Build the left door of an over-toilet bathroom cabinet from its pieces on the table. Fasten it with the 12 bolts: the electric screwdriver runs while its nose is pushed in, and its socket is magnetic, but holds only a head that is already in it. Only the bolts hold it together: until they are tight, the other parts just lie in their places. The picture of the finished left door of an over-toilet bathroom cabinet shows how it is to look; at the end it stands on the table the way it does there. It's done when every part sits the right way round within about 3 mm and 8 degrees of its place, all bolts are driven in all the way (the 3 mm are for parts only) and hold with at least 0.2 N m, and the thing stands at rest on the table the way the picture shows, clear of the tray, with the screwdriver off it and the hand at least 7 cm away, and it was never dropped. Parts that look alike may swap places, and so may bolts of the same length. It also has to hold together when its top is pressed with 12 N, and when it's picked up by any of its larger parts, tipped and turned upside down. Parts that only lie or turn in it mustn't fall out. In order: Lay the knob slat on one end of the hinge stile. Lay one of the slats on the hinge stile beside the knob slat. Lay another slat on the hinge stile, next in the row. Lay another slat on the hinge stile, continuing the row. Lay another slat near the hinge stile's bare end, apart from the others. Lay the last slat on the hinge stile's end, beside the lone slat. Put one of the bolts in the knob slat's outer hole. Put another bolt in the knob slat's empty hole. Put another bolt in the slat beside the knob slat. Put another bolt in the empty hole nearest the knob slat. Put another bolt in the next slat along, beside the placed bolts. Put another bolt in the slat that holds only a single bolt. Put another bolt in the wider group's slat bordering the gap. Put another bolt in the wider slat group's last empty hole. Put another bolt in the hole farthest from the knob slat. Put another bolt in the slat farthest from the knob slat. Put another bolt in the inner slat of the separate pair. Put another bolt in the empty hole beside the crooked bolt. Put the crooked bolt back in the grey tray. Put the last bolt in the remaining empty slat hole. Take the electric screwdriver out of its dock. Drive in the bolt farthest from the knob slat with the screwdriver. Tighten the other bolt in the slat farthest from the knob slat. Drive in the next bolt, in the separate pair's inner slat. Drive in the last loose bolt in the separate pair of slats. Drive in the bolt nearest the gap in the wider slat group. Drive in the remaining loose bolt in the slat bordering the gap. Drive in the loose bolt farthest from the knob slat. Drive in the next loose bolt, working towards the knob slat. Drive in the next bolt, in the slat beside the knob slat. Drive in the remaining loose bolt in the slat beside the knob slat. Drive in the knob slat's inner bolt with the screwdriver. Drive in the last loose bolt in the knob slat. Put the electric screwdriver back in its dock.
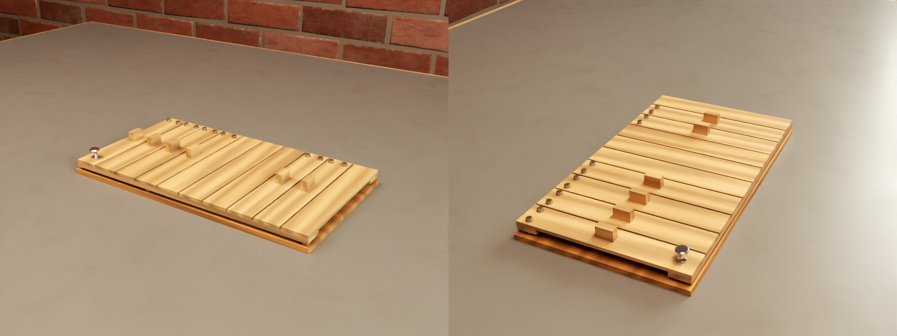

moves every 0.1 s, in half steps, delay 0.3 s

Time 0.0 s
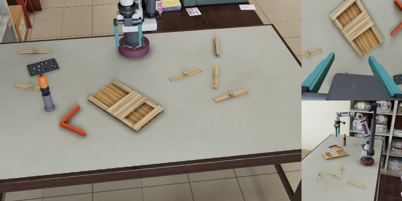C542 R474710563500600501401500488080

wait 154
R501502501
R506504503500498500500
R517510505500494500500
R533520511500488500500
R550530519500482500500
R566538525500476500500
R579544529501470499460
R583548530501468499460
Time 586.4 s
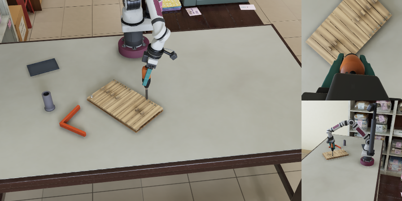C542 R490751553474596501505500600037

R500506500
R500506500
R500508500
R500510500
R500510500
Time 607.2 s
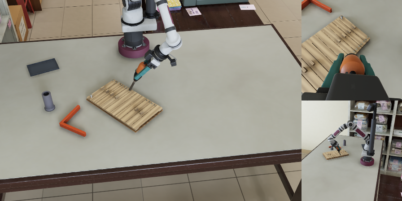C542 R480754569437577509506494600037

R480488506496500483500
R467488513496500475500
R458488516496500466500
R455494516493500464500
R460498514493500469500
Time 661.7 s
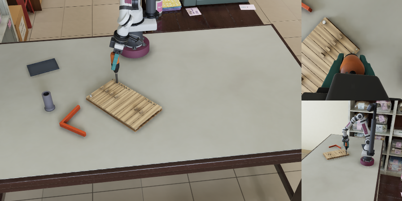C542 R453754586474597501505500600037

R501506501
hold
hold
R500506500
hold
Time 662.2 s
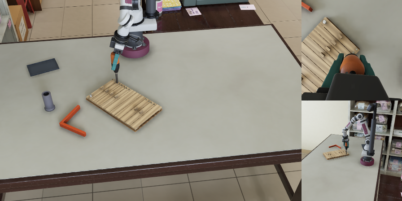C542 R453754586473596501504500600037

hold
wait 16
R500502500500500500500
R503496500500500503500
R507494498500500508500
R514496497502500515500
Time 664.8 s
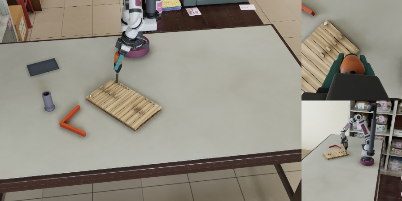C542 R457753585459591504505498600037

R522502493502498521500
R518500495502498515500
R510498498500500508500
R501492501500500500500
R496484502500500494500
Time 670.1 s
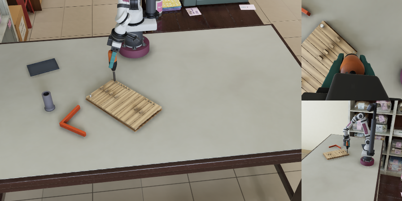C542 R450753588473596501505500600037

hold
hold
hold
hold
hold
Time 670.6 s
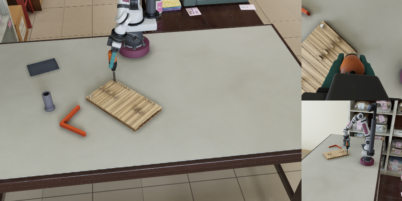C542 R450753588473596501505500600037

hold
hold
hold
hold
hold
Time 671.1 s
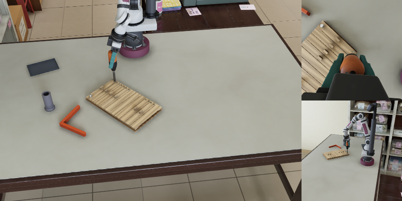C542 R450753588473596501505500600037

hold
R500506500
hold
hold
hold
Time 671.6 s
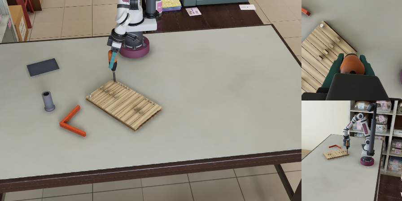C542 R450754588473596501505500600037

hold
hold
hold
hold
R500506500
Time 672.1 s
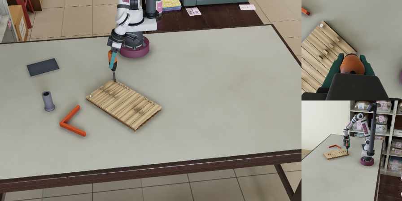C542 R450754588473596501505500600037

hold
hold
hold
hold
hold
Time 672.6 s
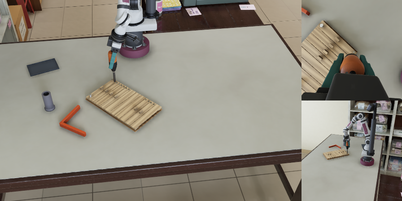C542 R450754588473596501505500600037

hold
R500506500
hold
hold
hold
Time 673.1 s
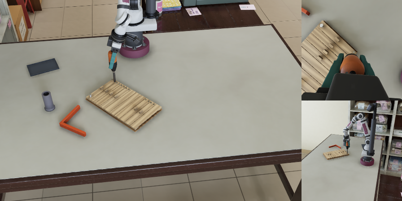C542 R450754588473596501505500600037

hold
hold
hold
R500506500
hold
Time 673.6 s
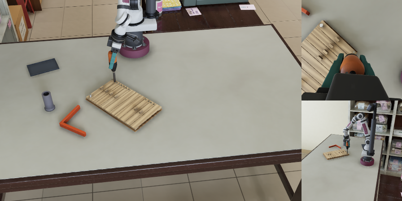C542 R450754588473596501505500600037

hold
hold
R500506500
hold
hold
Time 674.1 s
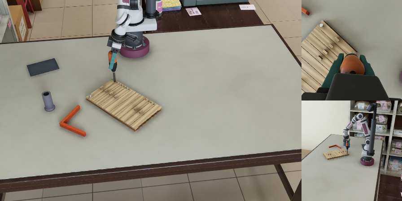C542 R450755588473596501505500600037

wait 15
R500504500
R500496500501500501500
R506492497503500506500
R510496493509500511500
R514498488515500516500
R519498485515500519500
R522500482516500521500
R523502481516500521500
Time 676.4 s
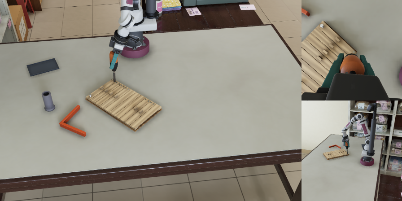C542 R451753587467594507505494600037

R522504482515500519500
R518504484515498516500
R514502485512498514500
R508498491506500508500
R504492496500500503500
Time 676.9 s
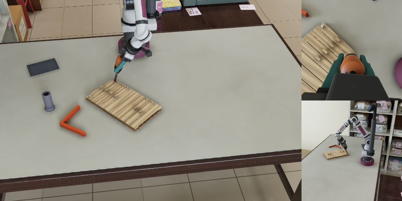C542 R457754582449583523508479597037

R499486501497500497500
R492484506493500493500
R489486509493500490500
R484490515490500488500
R474488522484500479500
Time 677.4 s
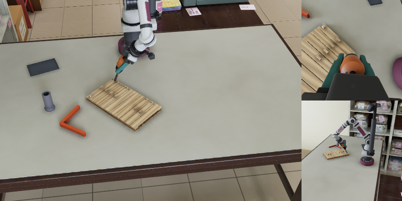C542 R458752581446581524509476597037

R466488528478500474500
R463492531476500473500
R466496528479500475500
R475500521485500481500
R486500512491500489500
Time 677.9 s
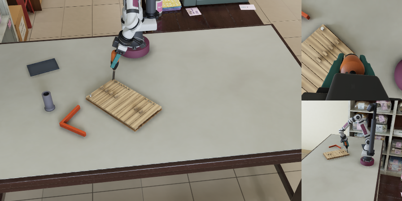C542 R451750587462592511505491599037

R495498506
hold
hold
hold
hold
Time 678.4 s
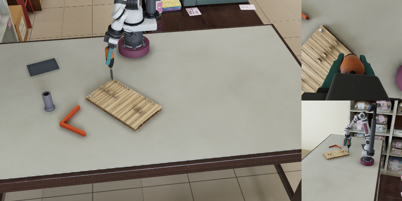C542 R447750591474596501505500600037

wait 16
R500502500
R500504503
R500506503
R501506501
R501506501
R499508501
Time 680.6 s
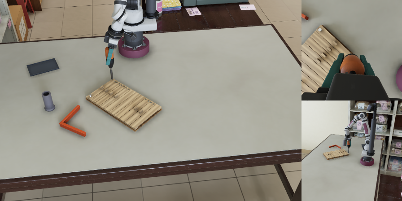C542 R447751591473596501505500600037

R499510501
R500510500
R500510500
hold
hold
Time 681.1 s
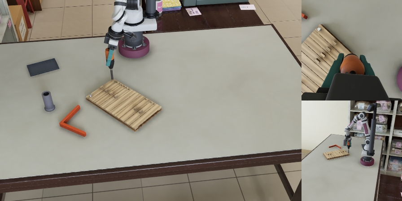C542 R447753591474597501505500600037

R500506500
hold
hold
hold
hold
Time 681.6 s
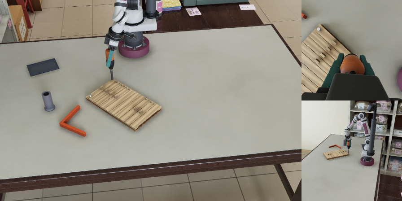C542 R447753591473596501505500600037

hold
hold
hold
hold
hold
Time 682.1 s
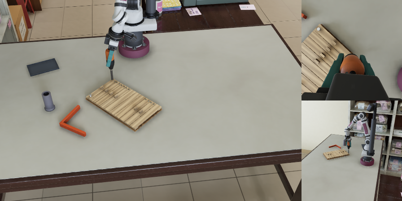C542 R447754591473596501505500600037

hold
hold
hold
hold
hold
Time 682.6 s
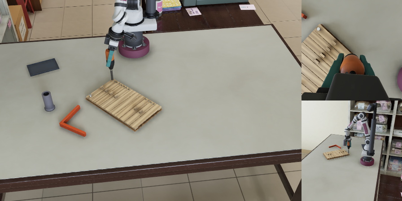C542 R447754591473596501505500600037

hold
hold
hold
hold
R500506500
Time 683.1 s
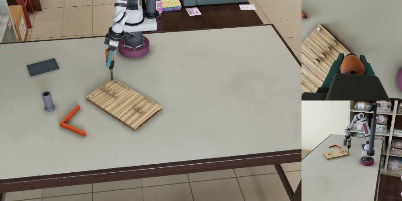C542 R447754591473596501505500600037

hold
hold
hold
hold
R499506501
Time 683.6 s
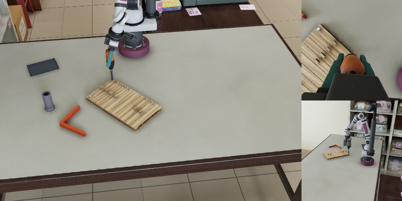C542 R447754591473596501505500600037

hold
hold
hold
hold
hold
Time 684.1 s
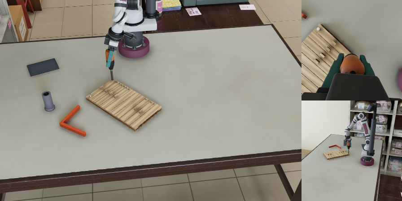C542 R447754591474596501505500600037

R500506500
hold
hold
hold
hold
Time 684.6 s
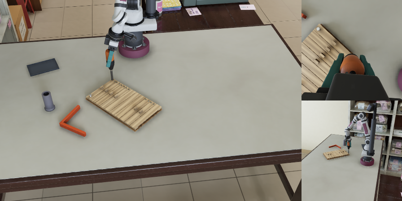C542 R447754591473596501505500600037

hold
R500506500
hold
hold
R500506500
